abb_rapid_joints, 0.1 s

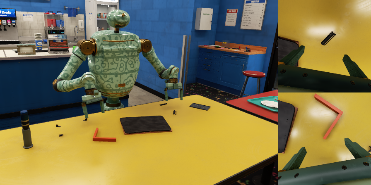R joints 7 40 -8 123 80 -119 53, 397 -310 112, 25 7 -97, 26 -97 0, 110. L joints 7 40 -8 124 79 -119 52, 396 311 111, 25 -7 -96, 26 97 0, 110. Torso joints 351. Base. Camera 1624 -768 661, -81 51 -30, 52 85 3
T_ROB_R: MoveAbsJ [7.0,39.6,-7.9,123.4,79.9,-119.3,52.6], vmax, fine, tool0;
T_ROB_R: g_MoveTo 110.0;
T_ROB_L: MoveAbsJ [6.7,39.6,-7.8,123.6,79.5,-118.7,52.5], vmax, fine, tool0;
T_ROB_L: g_MoveTo 110.0;
Set_torso [351.3];
Set_base [0.0,0.0,0.0];

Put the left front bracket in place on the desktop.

T_ROB_R: MoveAbsJ [6.7,39.7,-7.8,123.5,80.0,-119.0,52.1], vmax, fine, tool0;
